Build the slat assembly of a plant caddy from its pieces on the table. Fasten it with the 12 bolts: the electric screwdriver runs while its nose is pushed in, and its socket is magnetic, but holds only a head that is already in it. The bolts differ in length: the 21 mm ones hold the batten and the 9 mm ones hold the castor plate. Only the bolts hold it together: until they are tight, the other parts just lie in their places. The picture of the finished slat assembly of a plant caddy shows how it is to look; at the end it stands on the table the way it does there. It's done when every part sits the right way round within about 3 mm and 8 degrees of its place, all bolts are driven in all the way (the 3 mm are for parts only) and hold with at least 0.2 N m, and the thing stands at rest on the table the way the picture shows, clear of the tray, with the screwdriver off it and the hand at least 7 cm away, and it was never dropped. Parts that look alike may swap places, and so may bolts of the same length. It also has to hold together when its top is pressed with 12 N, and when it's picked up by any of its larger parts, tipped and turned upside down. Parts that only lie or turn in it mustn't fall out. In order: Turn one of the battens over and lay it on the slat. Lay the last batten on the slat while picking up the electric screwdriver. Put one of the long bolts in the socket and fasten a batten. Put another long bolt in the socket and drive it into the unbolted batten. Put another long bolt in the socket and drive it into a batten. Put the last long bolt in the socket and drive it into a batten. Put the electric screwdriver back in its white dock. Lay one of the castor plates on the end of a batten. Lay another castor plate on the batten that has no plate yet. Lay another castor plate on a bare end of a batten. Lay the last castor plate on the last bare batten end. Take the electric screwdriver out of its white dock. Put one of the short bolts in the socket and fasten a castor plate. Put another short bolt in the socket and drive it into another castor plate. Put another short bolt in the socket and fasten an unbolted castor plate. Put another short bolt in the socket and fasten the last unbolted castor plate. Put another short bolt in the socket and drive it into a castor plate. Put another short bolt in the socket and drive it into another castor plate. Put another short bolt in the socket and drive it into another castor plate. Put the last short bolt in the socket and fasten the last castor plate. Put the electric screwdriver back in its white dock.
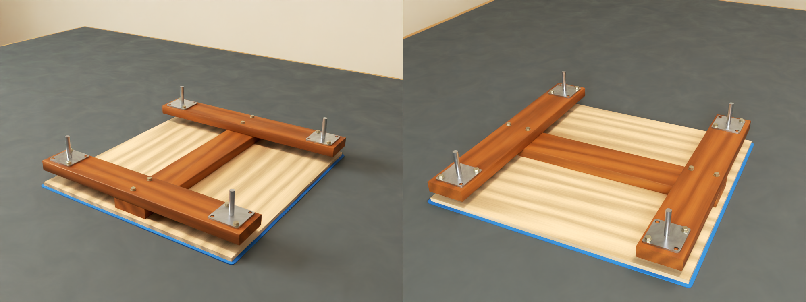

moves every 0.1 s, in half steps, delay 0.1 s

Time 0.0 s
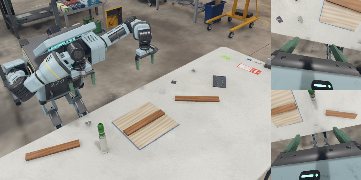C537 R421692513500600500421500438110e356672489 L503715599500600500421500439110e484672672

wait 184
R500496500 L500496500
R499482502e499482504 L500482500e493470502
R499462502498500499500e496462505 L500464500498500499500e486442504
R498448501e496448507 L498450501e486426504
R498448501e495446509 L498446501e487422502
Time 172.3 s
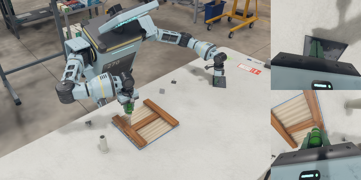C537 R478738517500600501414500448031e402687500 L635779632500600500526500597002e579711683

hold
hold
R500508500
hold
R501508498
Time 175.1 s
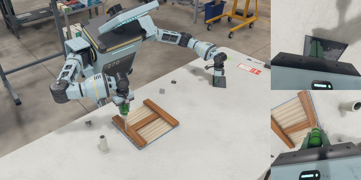C537 R471736512500600500414500448031e395686500 L635779632500600500526500597002e579711683

R500506500
hold
R500502500
hold
hold
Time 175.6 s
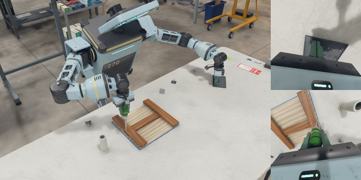C537 R472738512500600500414500448031e395687500 L635779632500600500526500597002e579711683

hold
hold
hold
R500504500
R500510500
R500514500
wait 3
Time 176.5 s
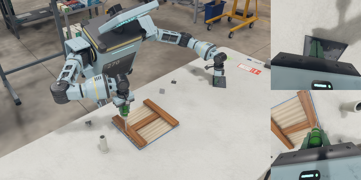C537 R472739512500600500415500448031e395687501 L635779632500600500526500597002e579711683

hold
hold
hold
hold
Re501546504
R500498500 L500490500
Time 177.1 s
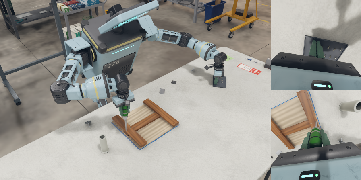C537 R472739512500600500414500448031e395688501 L635779632500600500526500597002e579711683

R500482500 L500468500
R501456502 L495446496498496499500
R505428506 L483434486497484503500
R519424512 L461442471496464513500
R543438524e552452495 L435464453492438525500
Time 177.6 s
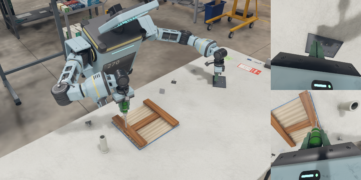C537 R472732513500600500414500449031e397689501 L634771632500600499523501597002e580707686

R562452536 L419484437493420531500
R572460543e579454503 L414490434497416537500
R578464547e581448508 L410490431500416540500
R578464547 L407490428505416544500e498520485
R578466547 L409490430511418545500
